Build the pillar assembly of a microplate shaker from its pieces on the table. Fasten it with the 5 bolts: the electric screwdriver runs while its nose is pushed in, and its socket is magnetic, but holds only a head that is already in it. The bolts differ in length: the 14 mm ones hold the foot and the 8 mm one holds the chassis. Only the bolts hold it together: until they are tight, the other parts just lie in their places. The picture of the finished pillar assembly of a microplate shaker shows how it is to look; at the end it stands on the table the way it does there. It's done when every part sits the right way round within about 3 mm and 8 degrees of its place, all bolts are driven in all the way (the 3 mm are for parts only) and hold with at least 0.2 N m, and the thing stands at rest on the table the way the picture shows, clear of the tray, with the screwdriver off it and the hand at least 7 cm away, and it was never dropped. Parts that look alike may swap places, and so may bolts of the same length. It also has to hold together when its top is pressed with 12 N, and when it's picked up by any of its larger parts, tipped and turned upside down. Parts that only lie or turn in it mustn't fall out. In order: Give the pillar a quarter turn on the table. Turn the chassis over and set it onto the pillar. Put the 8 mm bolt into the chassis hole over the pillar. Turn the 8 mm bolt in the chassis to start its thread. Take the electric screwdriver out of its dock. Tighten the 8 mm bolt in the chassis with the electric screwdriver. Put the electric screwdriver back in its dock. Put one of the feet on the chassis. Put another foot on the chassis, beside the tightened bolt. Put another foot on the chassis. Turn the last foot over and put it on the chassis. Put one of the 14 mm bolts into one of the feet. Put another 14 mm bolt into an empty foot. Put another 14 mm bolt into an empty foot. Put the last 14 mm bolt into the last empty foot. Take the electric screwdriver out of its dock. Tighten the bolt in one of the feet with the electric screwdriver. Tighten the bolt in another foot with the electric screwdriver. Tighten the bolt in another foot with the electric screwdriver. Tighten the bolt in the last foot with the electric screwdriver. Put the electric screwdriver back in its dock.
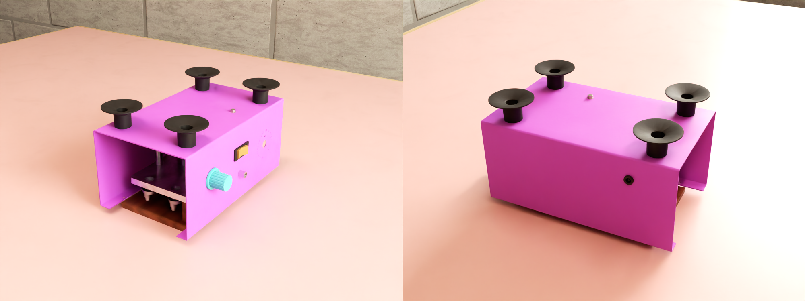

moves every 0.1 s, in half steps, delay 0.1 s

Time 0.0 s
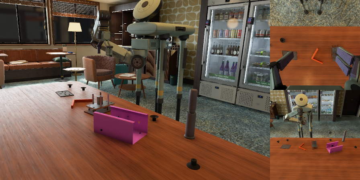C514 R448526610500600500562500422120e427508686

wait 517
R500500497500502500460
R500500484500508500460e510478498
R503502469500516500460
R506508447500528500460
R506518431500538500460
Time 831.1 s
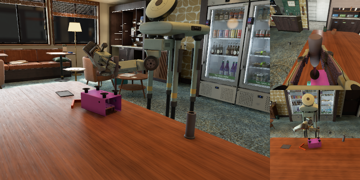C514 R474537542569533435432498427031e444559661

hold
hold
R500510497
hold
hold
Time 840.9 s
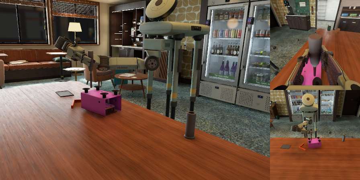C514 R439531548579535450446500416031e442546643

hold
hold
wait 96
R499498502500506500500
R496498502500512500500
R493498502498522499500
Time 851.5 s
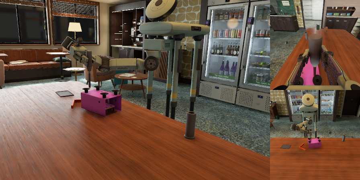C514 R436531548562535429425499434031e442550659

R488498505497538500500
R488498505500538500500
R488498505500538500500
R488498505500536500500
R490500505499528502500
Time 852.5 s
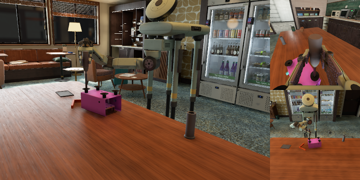C514 R431532550520534408402499478031e448550683

R500502500
hold
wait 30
R503498500
R504498498502500501500
hold
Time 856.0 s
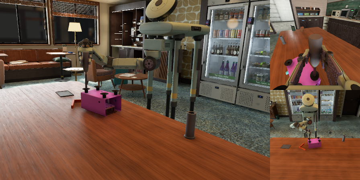C514 R432533550521534408403499478031e447551682

hold
R500500500
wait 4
R502502501
R500506500
R500508500
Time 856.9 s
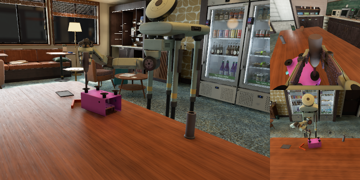C514 R432533549520535408403498478031e447550682

R500506500
R502504501
hold
R500502500
hold
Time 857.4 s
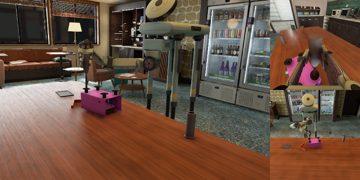C514 R432535549520535408403498478031e448551683

R499502502
R499500502
hold
R497500500
hold
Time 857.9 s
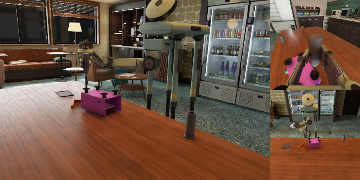C514 R432535549520535408403498478031e448552683

hold
hold
hold
hold
hold
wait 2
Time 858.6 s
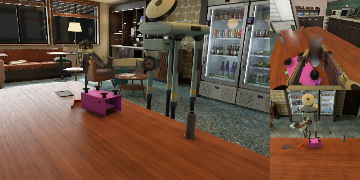C514 R431535549520534408403498478031e448552682

R500500500500502500500
R500500500502512501500
R500500500502526501500
R500500500500534500500
R502500501500532500500e519430543
R499500502502508501500
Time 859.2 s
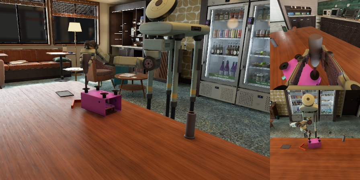C514 R432535549503534406400499496031e450546688

R499498502502482501500
R497498500500468500500
R500500500498466499500
R500500500499466502500
R501500498499466502500
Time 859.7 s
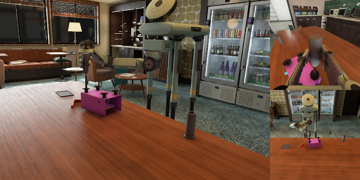C514 R431535550520535408402499479031e448550684

R500498497500466500500
R501498498500468500500
R500498500500490500500
R500498500499516502500
R500498503499532502500
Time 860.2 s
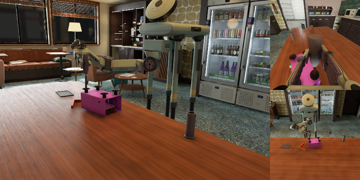C514 R431535549537535414408499460031e445554673

R502498501498534499500
R500498500498522499500
R500498500500508500500
hold
hold
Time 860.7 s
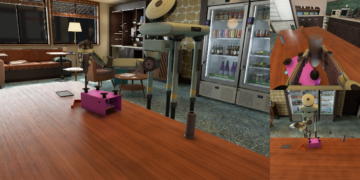C514 R431535549520535408402498478031e448551683

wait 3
R502500501
hold
R500502503
hold
R500502500
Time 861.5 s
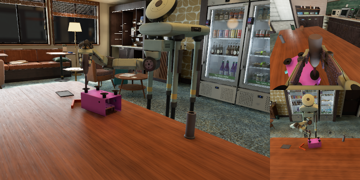C514 R431535549520535408402498478031e448551683

R500504500
R500506500
hold
R500508500
hold
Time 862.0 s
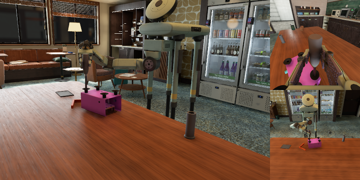C514 R431536550520534408402498478031e448552683

R500508500
R500510500
hold
hold
R500508497
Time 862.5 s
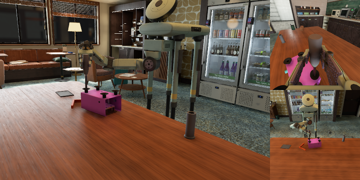C514 R432536550520535408402498478031e448552683

hold
hold
hold
hold
R498510499
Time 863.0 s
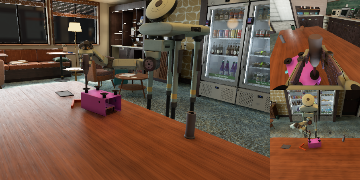C514 R432536550520535408402499478031e448552683

hold
hold
hold
hold
hold
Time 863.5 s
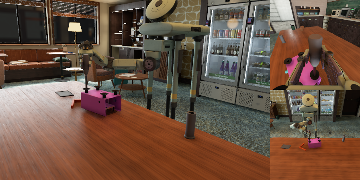C514 R432536550520534408402499478031e448552683

hold
R498510499
hold
hold
R498512496
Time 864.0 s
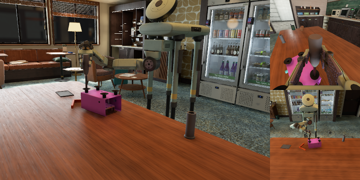C514 R432536550520534408402499478031e448552683

hold
hold
R498512499
hold
hold
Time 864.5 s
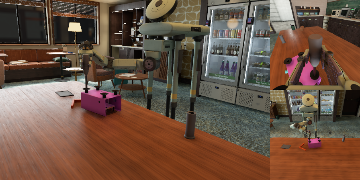C514 R432536550520534408402499478031e448552683

hold
hold
hold
hold
hold
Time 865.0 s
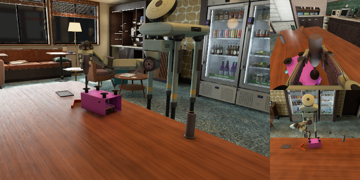C514 R432536550520534408402499478031e448553683

R498514499
hold
hold
R498502499501500498500
hold
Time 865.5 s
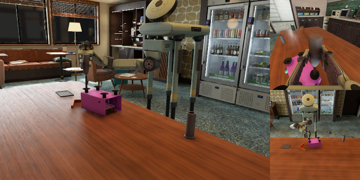C514 R432537550520534408402498478031e448553684

R500504497
R500506497502500501500
hold
hold
hold
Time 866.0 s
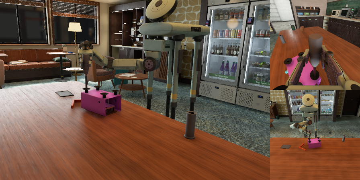C514 R432536550520534408403499478031e448552683

hold
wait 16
R497508497
R497510495
R497512495
hold
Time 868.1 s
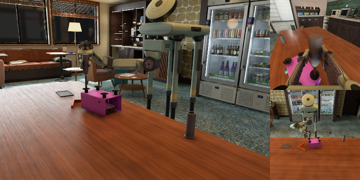C514 R431536549520534408403499478031e448552683

hold
hold
hold
hold
hold
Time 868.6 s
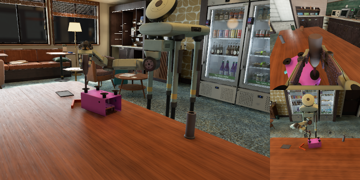C514 R431537549520534408403499478031e448553683

hold
hold
R497508497
hold
hold
